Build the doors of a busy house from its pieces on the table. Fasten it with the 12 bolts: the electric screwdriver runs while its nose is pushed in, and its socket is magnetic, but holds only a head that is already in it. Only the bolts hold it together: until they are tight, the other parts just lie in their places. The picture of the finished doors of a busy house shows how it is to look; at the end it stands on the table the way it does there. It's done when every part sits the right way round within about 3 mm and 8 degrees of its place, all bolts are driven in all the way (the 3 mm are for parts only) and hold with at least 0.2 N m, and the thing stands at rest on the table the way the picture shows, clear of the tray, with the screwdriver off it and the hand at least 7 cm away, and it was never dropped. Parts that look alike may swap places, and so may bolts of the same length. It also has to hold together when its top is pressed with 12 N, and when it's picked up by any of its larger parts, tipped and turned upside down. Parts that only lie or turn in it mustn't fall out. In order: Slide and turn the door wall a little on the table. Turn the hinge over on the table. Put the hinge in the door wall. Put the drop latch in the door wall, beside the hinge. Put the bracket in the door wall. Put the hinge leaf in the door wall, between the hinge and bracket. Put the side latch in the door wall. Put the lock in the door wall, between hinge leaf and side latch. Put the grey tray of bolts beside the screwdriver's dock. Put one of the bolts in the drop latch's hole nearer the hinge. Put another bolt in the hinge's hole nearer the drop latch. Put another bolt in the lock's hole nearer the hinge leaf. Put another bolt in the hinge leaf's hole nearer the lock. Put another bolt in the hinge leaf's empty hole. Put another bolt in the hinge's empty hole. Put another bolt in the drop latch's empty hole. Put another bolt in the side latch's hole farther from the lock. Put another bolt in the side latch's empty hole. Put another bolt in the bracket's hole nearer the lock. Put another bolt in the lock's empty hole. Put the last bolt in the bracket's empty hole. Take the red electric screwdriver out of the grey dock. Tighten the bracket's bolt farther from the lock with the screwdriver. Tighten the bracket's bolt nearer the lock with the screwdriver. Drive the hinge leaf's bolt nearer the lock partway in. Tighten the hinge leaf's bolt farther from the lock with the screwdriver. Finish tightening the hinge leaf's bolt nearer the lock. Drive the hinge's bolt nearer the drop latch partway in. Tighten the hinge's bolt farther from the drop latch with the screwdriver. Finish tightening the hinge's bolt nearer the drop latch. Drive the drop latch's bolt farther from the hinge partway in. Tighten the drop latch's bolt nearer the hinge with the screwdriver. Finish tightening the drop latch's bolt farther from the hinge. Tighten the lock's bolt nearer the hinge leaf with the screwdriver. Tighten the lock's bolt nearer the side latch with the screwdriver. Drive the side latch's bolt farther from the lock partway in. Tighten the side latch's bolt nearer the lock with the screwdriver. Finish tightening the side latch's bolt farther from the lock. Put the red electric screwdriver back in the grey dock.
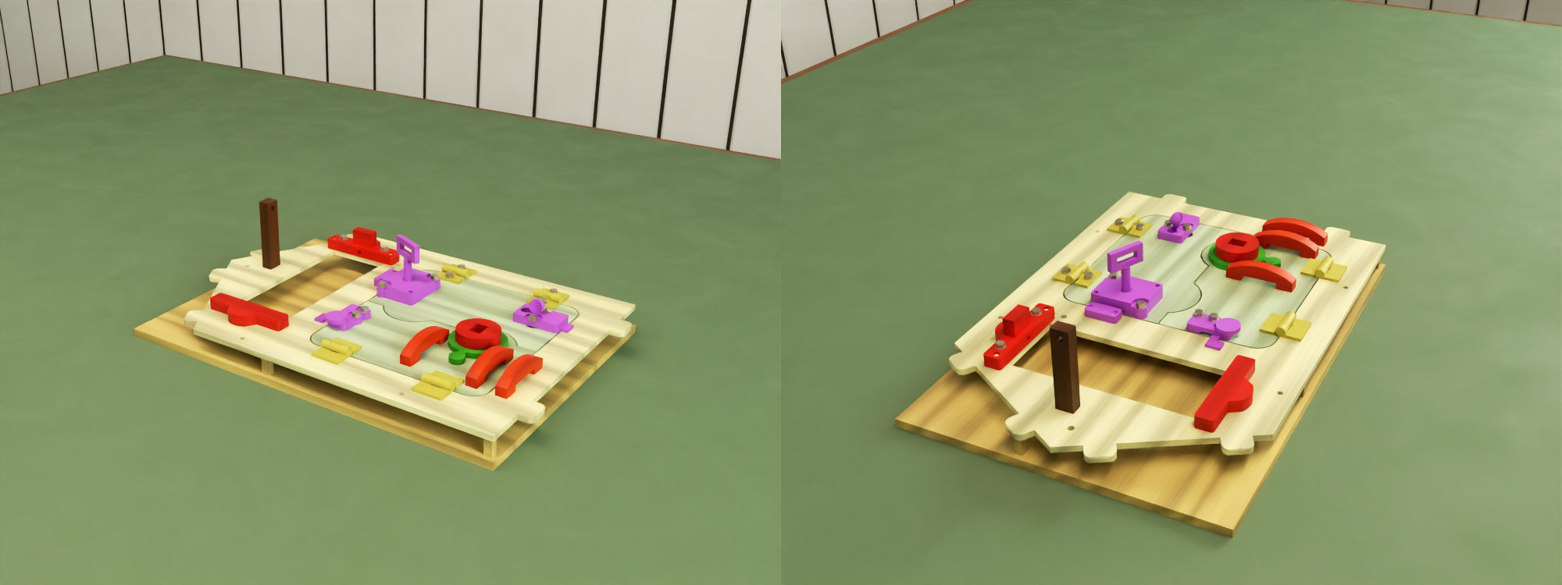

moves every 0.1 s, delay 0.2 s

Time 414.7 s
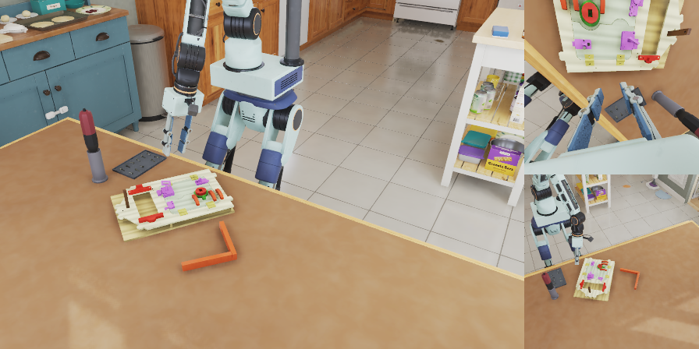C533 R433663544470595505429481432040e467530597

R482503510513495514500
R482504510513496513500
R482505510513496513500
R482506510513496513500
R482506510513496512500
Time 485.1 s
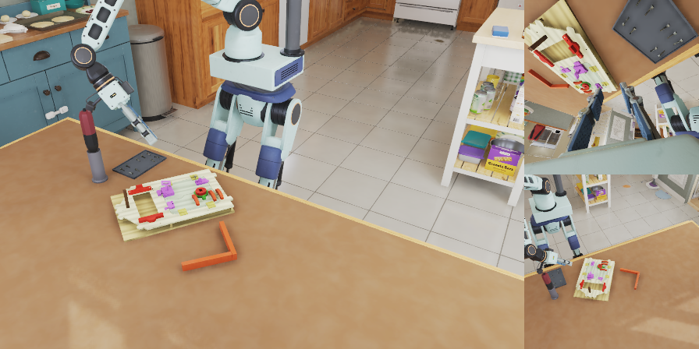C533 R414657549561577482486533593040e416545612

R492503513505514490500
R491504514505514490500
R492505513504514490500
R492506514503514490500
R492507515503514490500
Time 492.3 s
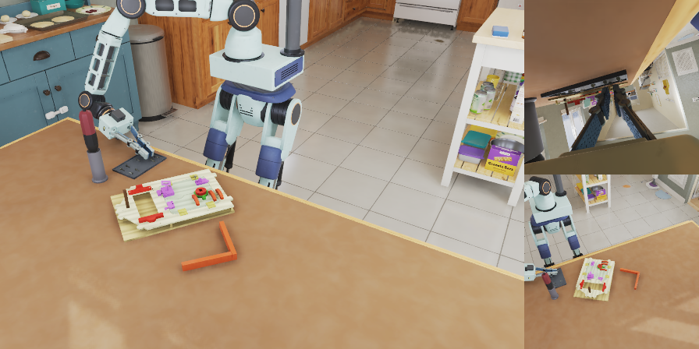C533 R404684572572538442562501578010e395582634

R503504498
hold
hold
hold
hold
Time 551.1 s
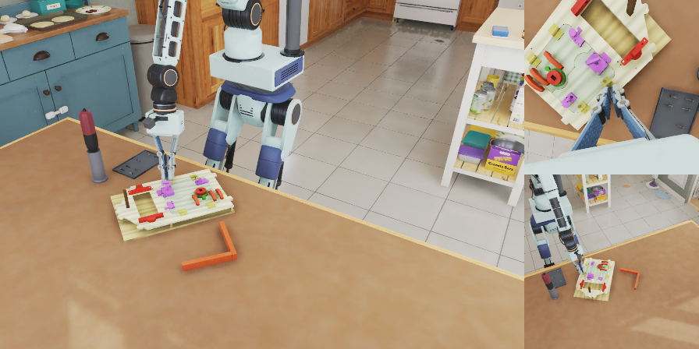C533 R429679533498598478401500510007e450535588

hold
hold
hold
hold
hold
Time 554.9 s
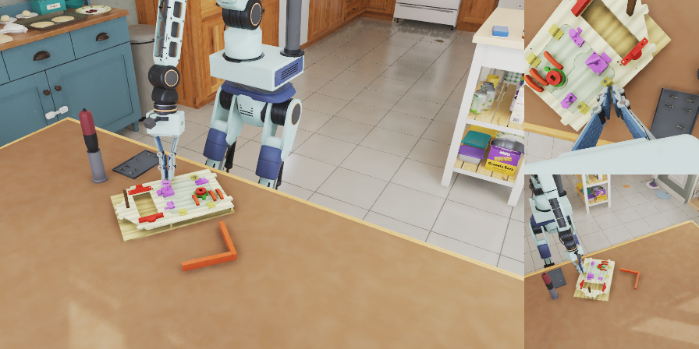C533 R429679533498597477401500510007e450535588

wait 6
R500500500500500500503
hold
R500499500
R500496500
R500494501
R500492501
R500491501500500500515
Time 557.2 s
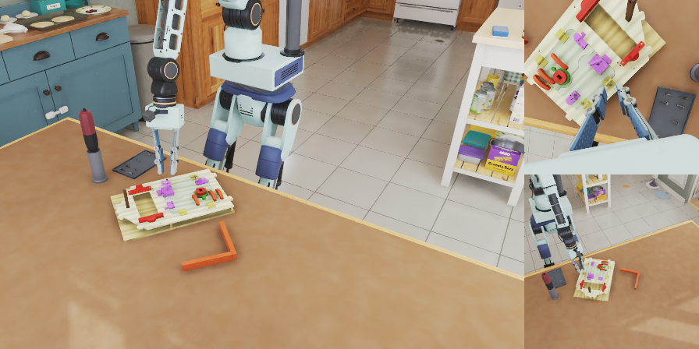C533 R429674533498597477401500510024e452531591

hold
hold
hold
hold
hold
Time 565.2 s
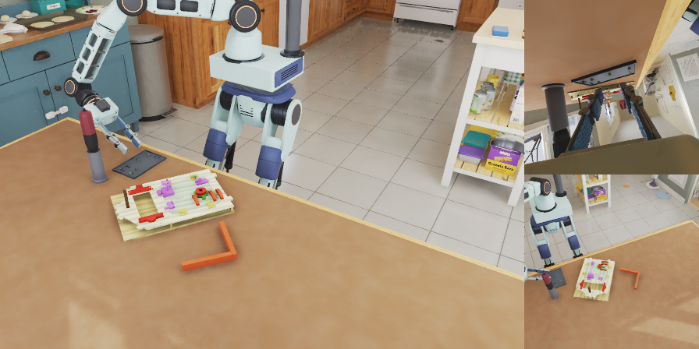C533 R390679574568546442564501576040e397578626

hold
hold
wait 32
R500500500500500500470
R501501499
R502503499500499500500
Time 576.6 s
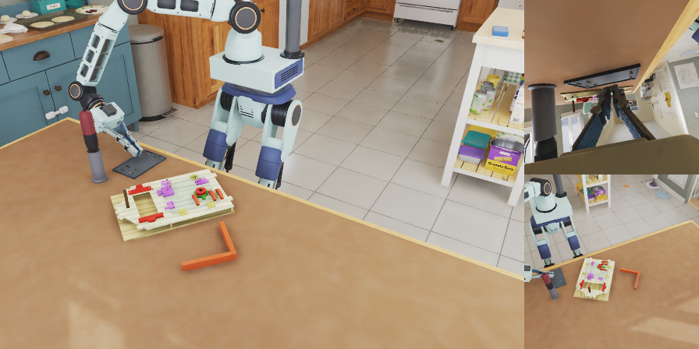C533 R396680570567549444558512581006e398573627

R509492495491490512500
R509493494491489512500
R508494494491489512500
R508494494491489512500
R508494494491489512500
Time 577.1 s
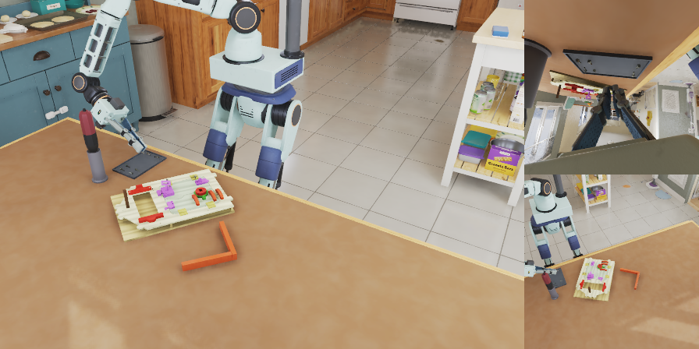C533 R401675567565555448536538585006e401564626

R508495494491489512500
R508496494492489511500
R509496494492488511500
R509495493491488512500
R509496493492488512500
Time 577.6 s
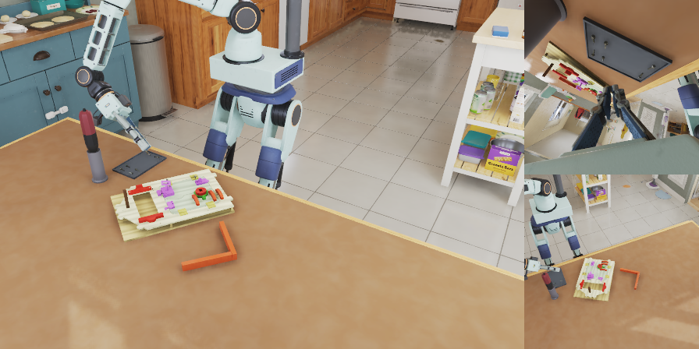C533 R405673564563560451510556582006e404558626

R508497494492488511500
R509497494492488511500
R510497495492487511500
R510497494493487511500
R509497494493487510500
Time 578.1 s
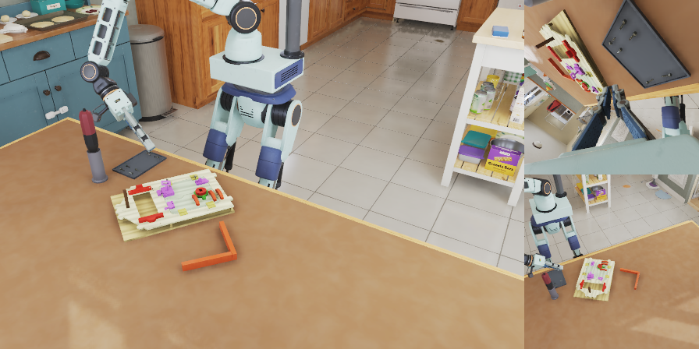C533 R411670560560567456475568569006e407551626

R508497494493487510500
R509497494493487510500
R509497494493486510500
R509498494493486510500
R509498494493486510500
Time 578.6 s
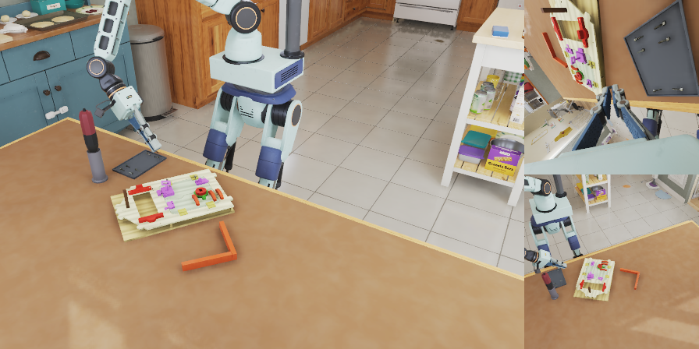C533 R416669557557572460449569551006e410547625

R508498494493486509500
R508498494494486509500
R508498494494486509500
R509499493494485509500
R509499494494485509500
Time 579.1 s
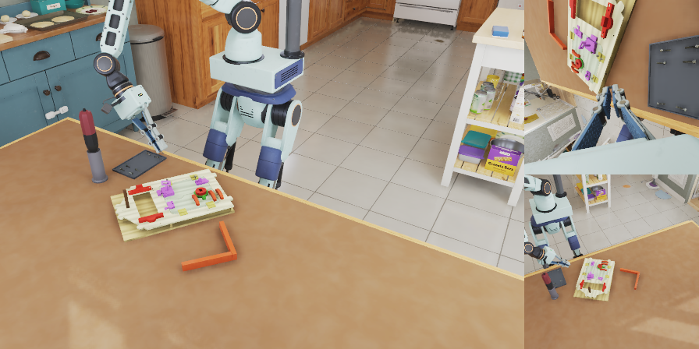C533 R421667553553578466424561523006e413543624

R508499494494485509500
R509499494494485509500
R509499494494485508500
R510499494495484508500
R509499494495484508500
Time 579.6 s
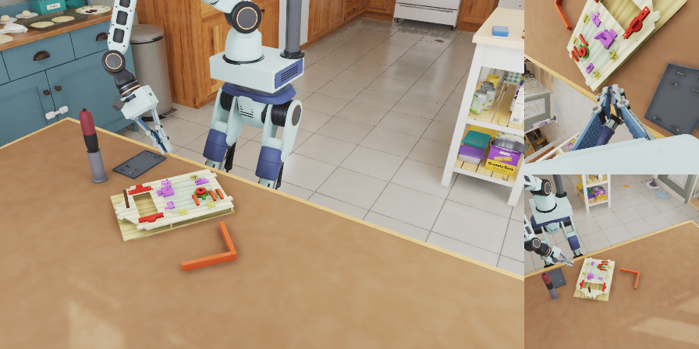C533 R426667550549582470413550495006e415541622

R508500494495484508500
R508500494495484508500
R509500493495484507500
R509501494495484507500
R509501494496484507500
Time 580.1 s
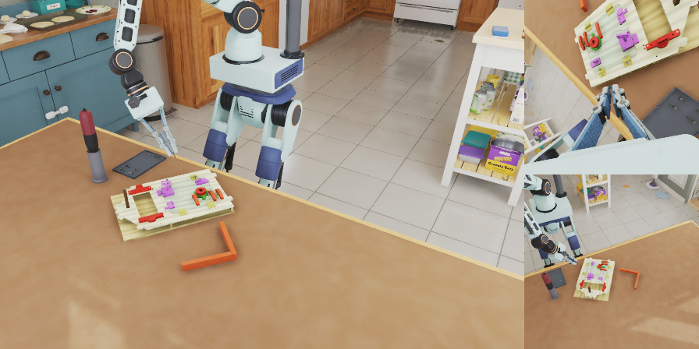C533 R431667547544587476414533461006e419540618

R509501494496483507500
R508501494496483507500
R509501494496484507500
R509502494496484506500
R509503494496483506500
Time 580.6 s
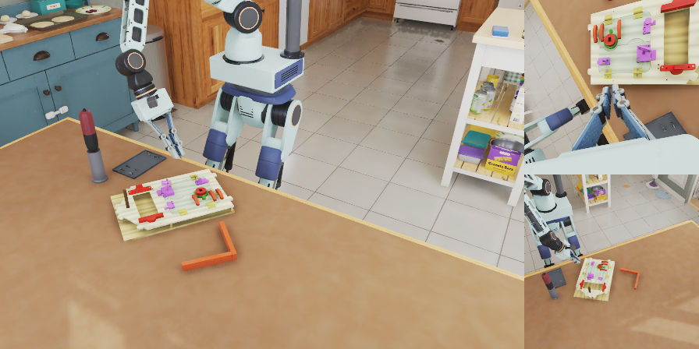C533 R436667544539590482426519435006e421539614

R508504494497483506500
R509505494497483506500
R508506494497485505500
R506505495498488504500
R505506497499491503500
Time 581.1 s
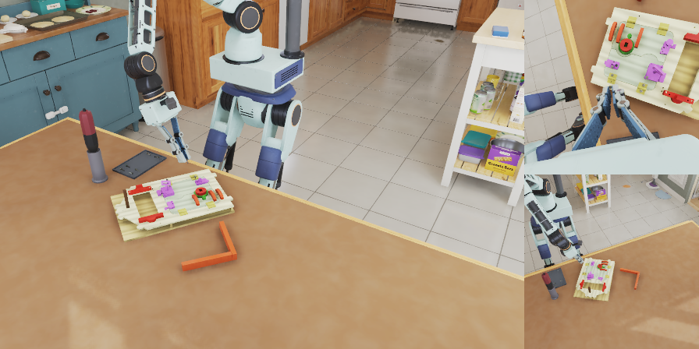C533 R441669541534593487449507414006e424539609

R504507498499493502500
R502508499499495501500
R501508500
R501507500
hold
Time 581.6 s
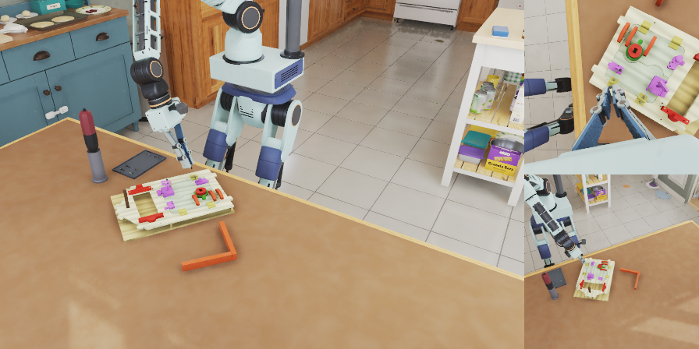C533 R443673539531594490465502407006e425542605

hold
hold
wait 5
R500500500500499500500
hold
hold
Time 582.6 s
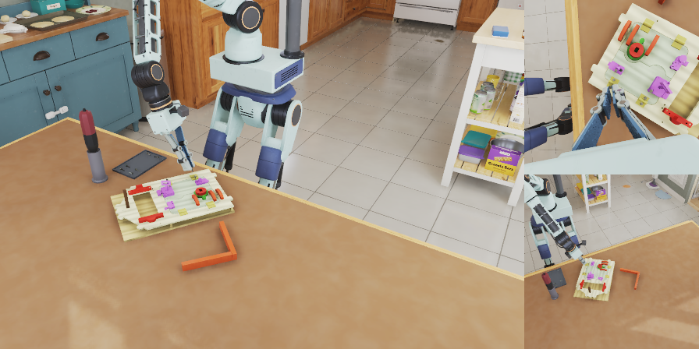C533 R443675539531594490465502406006e424543604

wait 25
R500502500
R500505500500500501500
R500507501
R501506501
R500504500501500500500
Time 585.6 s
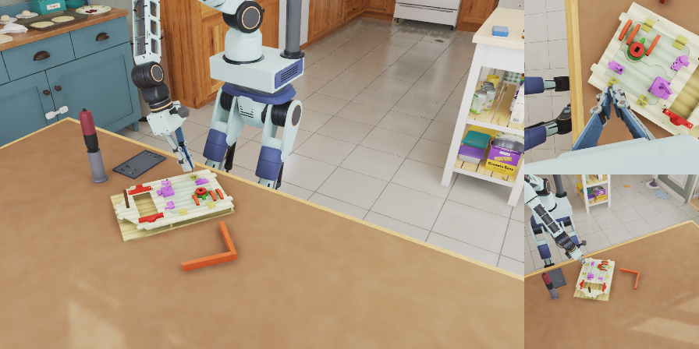C533 R443676539531595490466502406006e424543604

R500503500
hold
hold
hold
hold
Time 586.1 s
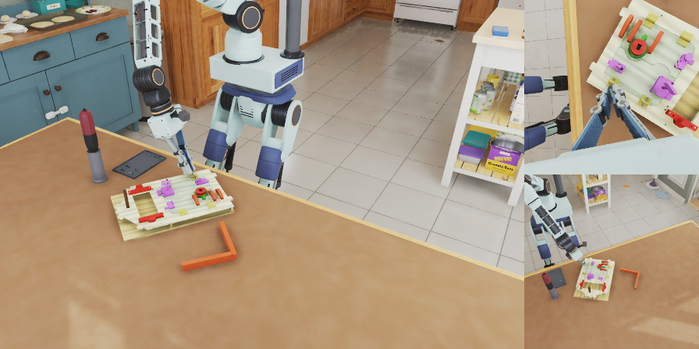C533 R443678540531595491466502406006e424545602

hold
hold
hold
hold
hold
hold
hold
hold
hold
hold
R501499499500501500500
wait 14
R500501500
R500503500
R500504500
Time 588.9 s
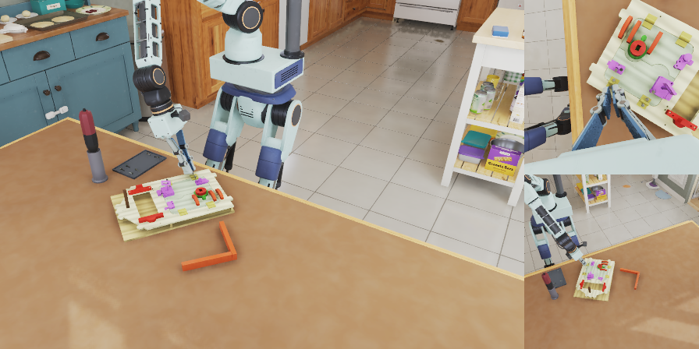C533 R444677539530595491465502406006e424544602

hold
hold
hold
hold
hold
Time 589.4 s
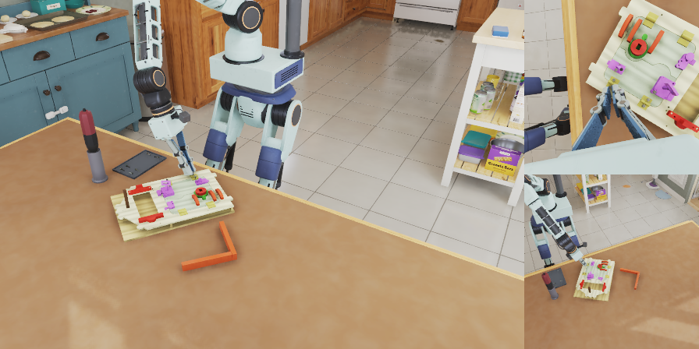C533 R444679539530595491465502406006e424545602

hold
hold
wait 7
R500501500
hold
R500501500
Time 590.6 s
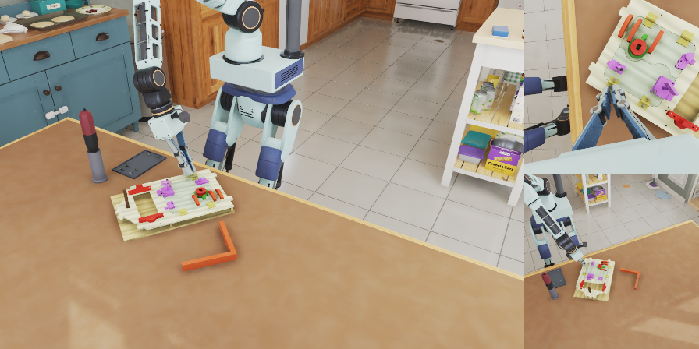C533 R444679539530595491465502406006e424545602

hold
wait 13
R500500500500500500504
hold
R500499500
R500497500
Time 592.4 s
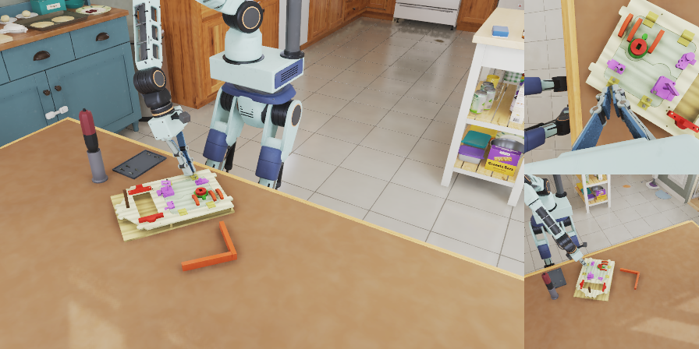C533 R444679539530595491465502406010e424545602

R500494500
R500491500
R500491501500500500514
R500493501
R499495500
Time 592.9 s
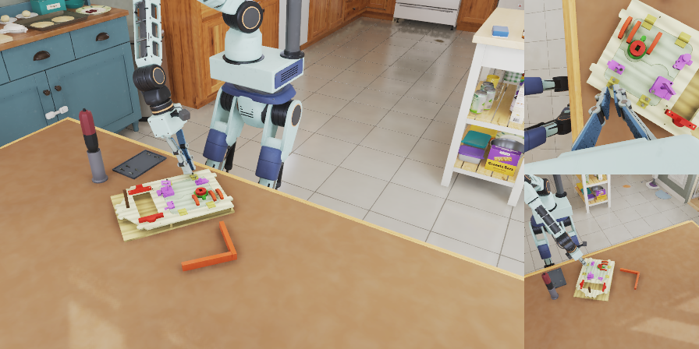C533 R444676539530595491465502406010e425543603

R499497500
hold
hold
hold
hold
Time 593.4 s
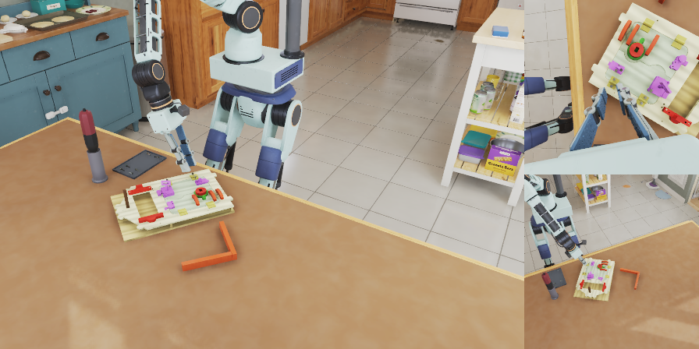C533 R443674539530595491465502406024e425542604

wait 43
R500498500
R500493500
R499488500501503499516
R497487501501507498500
R494488502502511497500
R492490503503514496500
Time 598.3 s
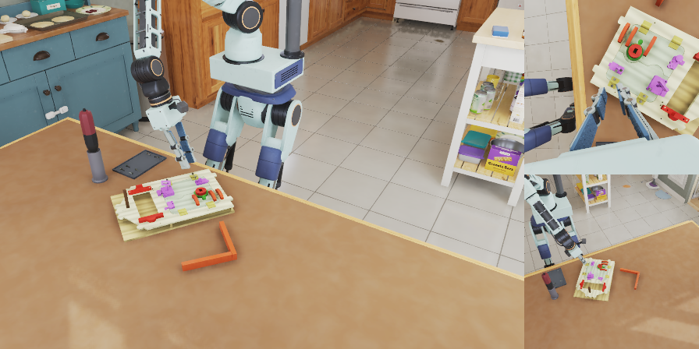C533 R443670539531595491462503408030e426540605

R490492503504516495500
R490494504504517494500
R490496503504517494500
R491497504504517494500
R491498504505517494500
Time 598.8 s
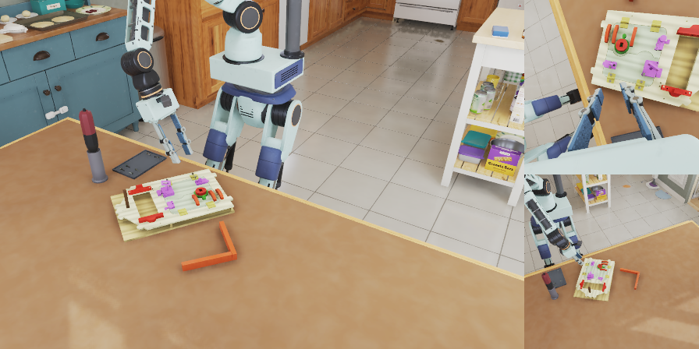C533 R438666541536592486435514425040e424538611

R490498503505517494500
R491498502505517494500
R491498503505517494500
R490498504505516494500
R490499504505516493500
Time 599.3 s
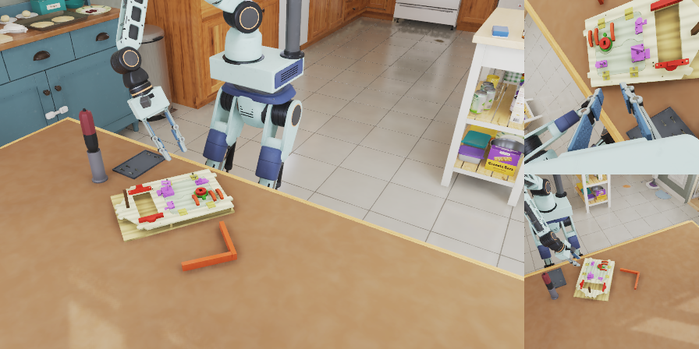C533 R433664543541590483419528449040e422538613

R491499503505516493500
R491499503506516493500
R491500503506516493500
R491501503506516493500
R491500503506516493500
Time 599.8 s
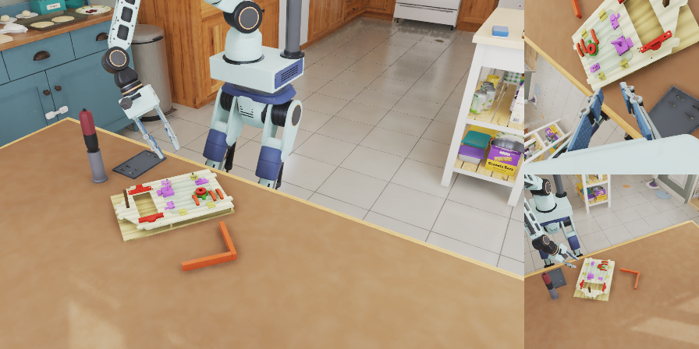C533 R428664544546586479412542479040e420540615

R491500503506515492500
R491501504506515492500
R490501504507515492500
R491501504507515492500
R491501504507515492500
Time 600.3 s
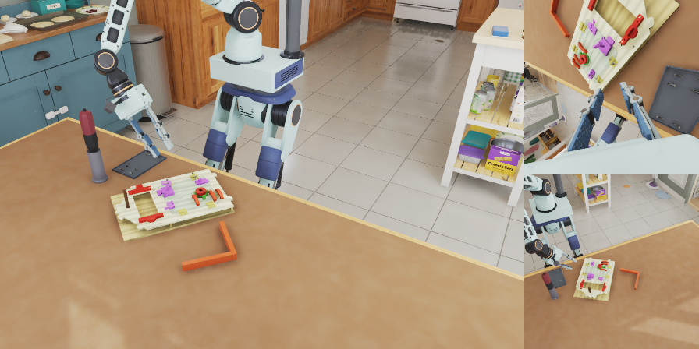C533 R422664546552581474419556514040e417543616

R490501504507515492500
R490501504508515492500
R490502503508514492500
R491501502507514492500
R491501503508514492500
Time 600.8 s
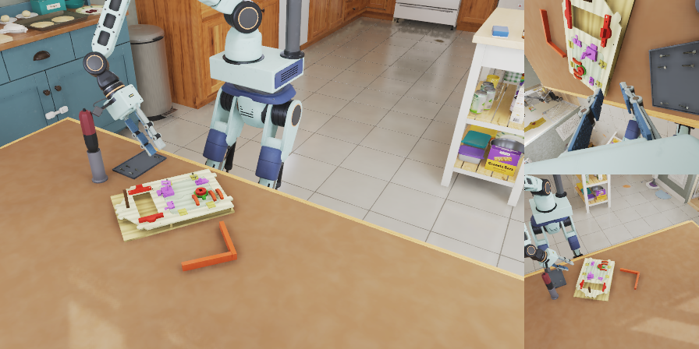C533 R416665548556577470437563544040e414546616

R491502504508514491500
R491503503508514491500
R491502503508514491500
R491502503508514491500
R491503504509513491500
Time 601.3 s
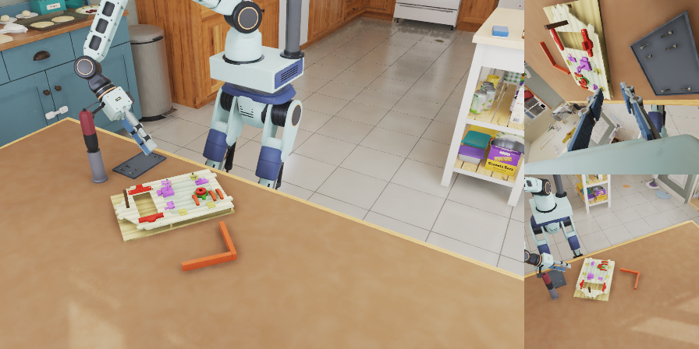C533 R411666550560573467460563566040e412549616

R491503504509513491500
R492503503509513491500
R491503503509513491500
R491503503509512490500
R491504503509512490500
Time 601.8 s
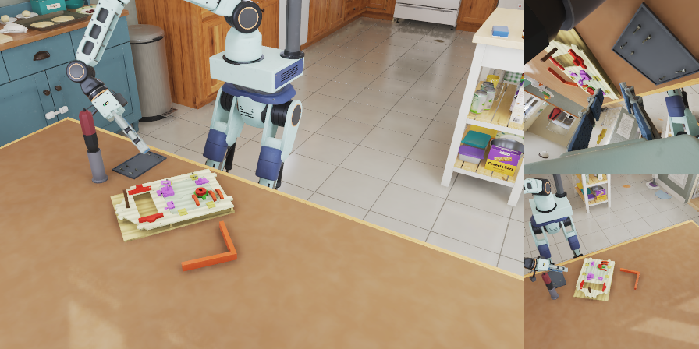C533 R406667552563568463490554583040e410554615

R490504503509513490500
R491504503509512490500
R491505504510512490500
R491506503510512490500
R491506503510512490500
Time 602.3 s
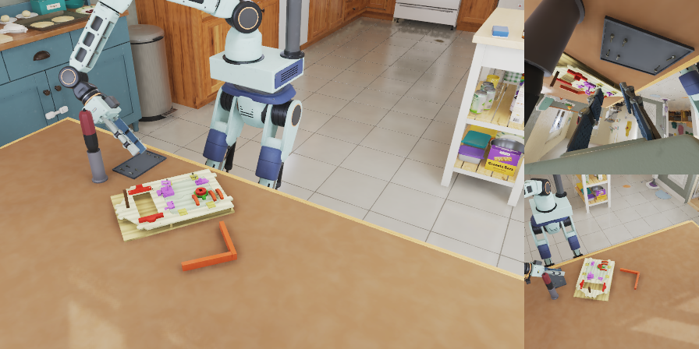C533 R401669554567563460519538591040e407561615

R491506503510511490500
R492507503510510490500
R492508503509510491500
R493508503507509492500
R494508502505506494500
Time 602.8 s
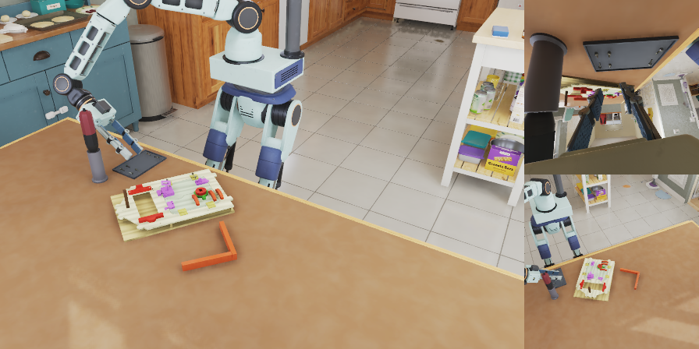C533 R396674555570557457545511588040e403571614

R495508501504504496500
R497508501504503497500
R499509500502502498500
R500508500
R500504500500501500500
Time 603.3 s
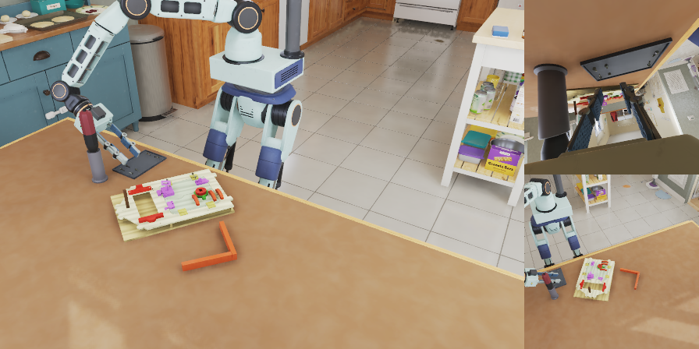C533 R394678556571555456552500585040e402578614

R500500500
hold
hold
hold
hold
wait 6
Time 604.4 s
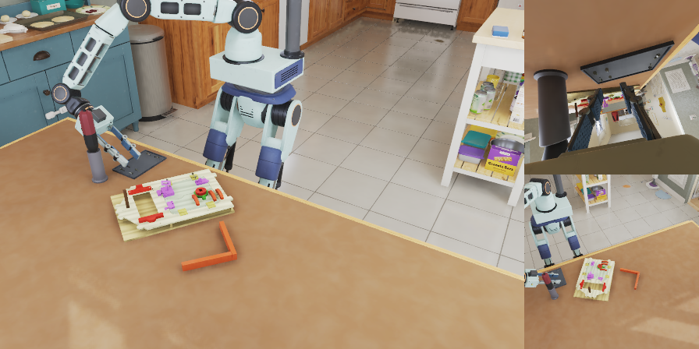C533 R394679556571555455553500585040e401579614

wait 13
R500501500500500500470
R501502500
R502503500
R502505499
R502505499
R502505499
R502505499
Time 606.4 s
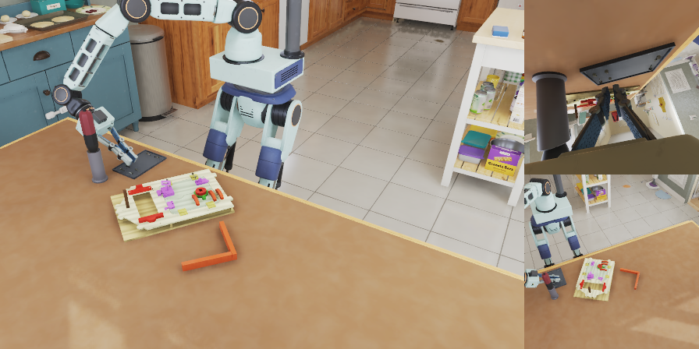C533 R394680556571555455553500585010e401580614

R502505499
R502505499
R503505500
R503505500
R502505500
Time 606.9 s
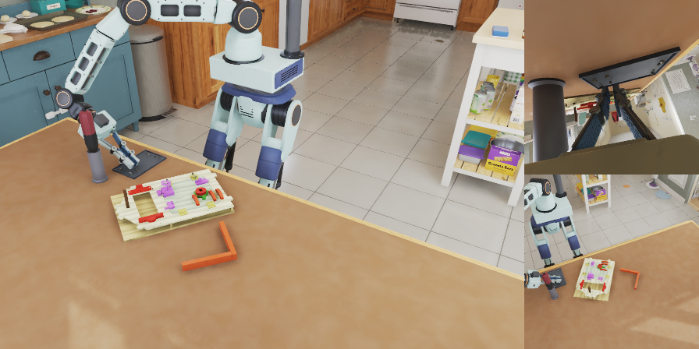C533 R396684556571555455553500585010e401582613

R502504499
R501503499
hold
hold
hold
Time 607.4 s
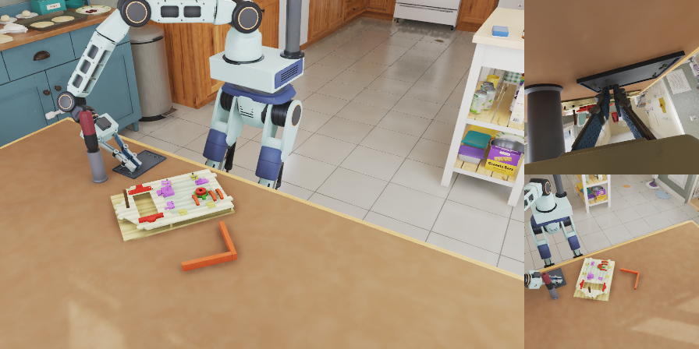C533 R397686555571555455553500585010e401583613

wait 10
R501501500
R502501500
R502502500
hold
hold
hold
R501501500
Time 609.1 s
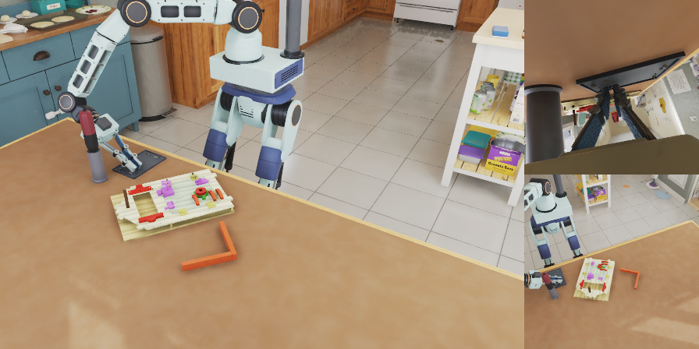C533 R397686555571555455553501585010e401582613

hold
hold
R501502500500499500496
hold
hold
R500501500
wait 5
Re499499504
hold
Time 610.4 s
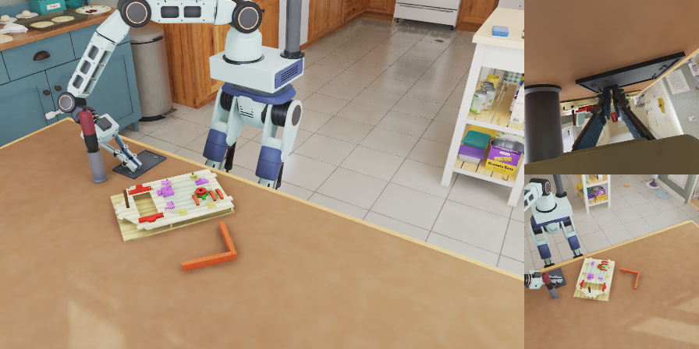C533 R397686555571555456553501585006e401583613

hold
hold
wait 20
R500499500
R500494500
R503487499502500502500
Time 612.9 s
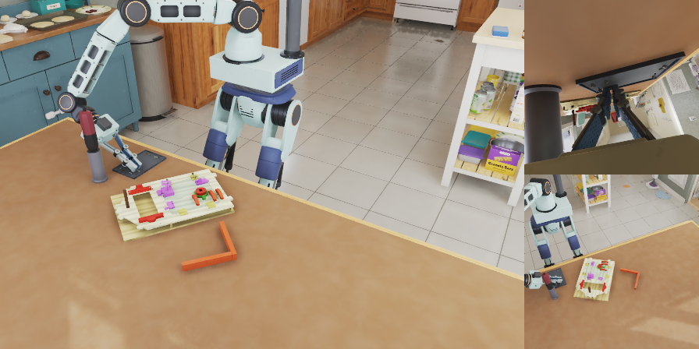C533 R397686555571555456553500585006e401583614

R508481496505501504500
R514479492508501507500
R520480489511501510500
R525482487513501512500
R526484487514502513500
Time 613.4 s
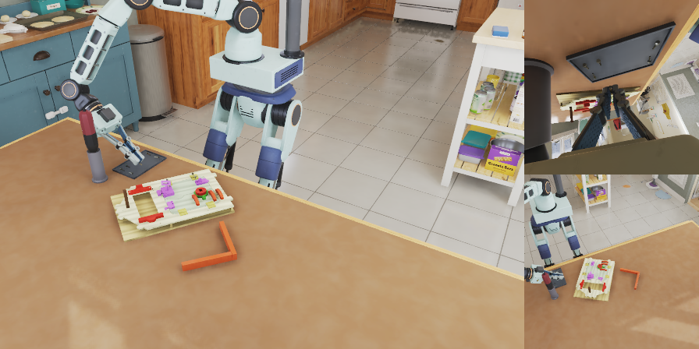C533 R402677553566564460554497584006e405569611

R525486487513502512500
R524488487513502512500
R524491486513502513500
R525492485513503513500
R525493485513503513500
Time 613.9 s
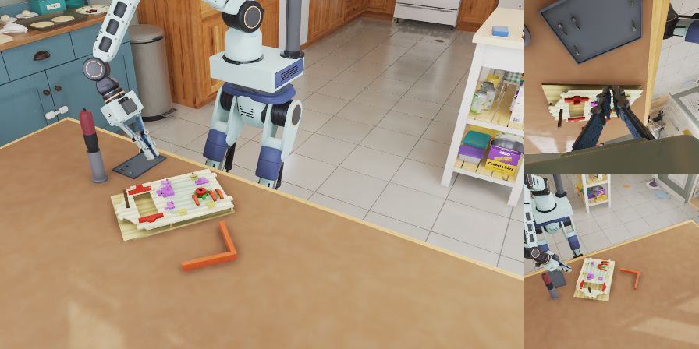C533 R416670546546586476559490580006e426545600

R525494484513503513500
R525495484512503513500
R526496484512503514500
R527498485512503514500
R527499484512503514500
